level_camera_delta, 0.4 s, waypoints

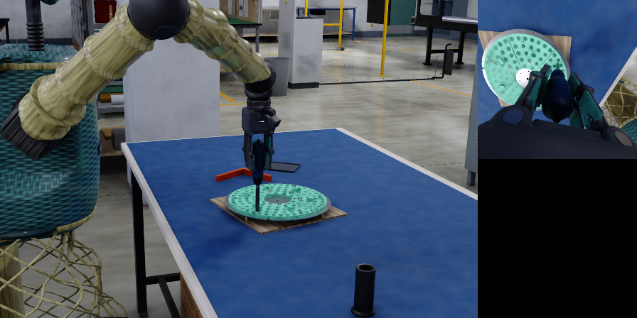R 53 472 1626, 0 100 1, -96 0 -28, 34. Base. Camera 646, 0 27 96, 100 0 0

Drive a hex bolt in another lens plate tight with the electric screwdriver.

R500504500500500500490
